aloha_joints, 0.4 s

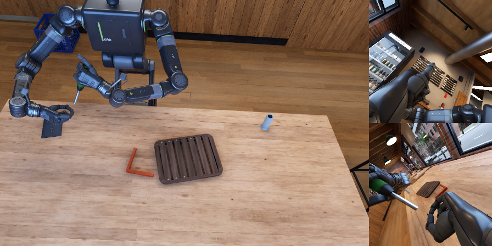R joints 43 43 -37 79 127 -76 0, 447 -156 942, -62 72 -31, 77 64 -4, 0, tips 18 42 106, 20 54 108, 6 45 63, -10 43 56, -22 42 51. L joints 60 21 -65 92 -5 53 145, 340 -93 1144, -83 -54 13, -50 62 -60, 0, tips 65 -95 79, 22 -35 69, 5 -32 66, -11 -28 60, -28 -39 73. Torso joints 282. Base. Camera 1212 330 1881, -61 3 -79, -2 100 6
[1.041, 0.364, -1.133, 1.600, -0.079, 0.917, 2.533, 0.00, 0.065, -0.095, 0.079, 0.022, -0.035, 0.069, 0.005, -0.032, 0.066, -0.011, -0.028, 0.060, -0.028, -0.039, 0.073, 0.743, 0.759, -0.648, 1.373, 2.210, -1.334, -0.007, 0.00, 0.018, 0.042, 0.106, 0.020, 0.054, 0.108, 0.006, 0.045, 0.063, -0.010, 0.043, 0.056, -0.022, 0.042, 0.051, 0.282, 0.000, 0.000, 0.000]

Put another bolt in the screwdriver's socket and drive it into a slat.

[1.044, 0.365, -1.134, 1.598, -0.082, 0.915, 2.533, 0.00, 0.064, -0.095, 0.079, 0.022, -0.037, 0.063, 0.005, -0.036, 0.059, -0.012, -0.030, 0.057, -0.028, -0.039, 0.070, 0.741, 0.762, -0.647, 1.418, 2.206, -1.309, 0.032, 0.00, 0.018, 0.047, 0.103, 0.020, 0.049, 0.104, 0.006, 0.045, 0.063, -0.010, 0.043, 0.056, -0.022, 0.042, 0.052, 0.282, 0.000, 0.000, 0.000]
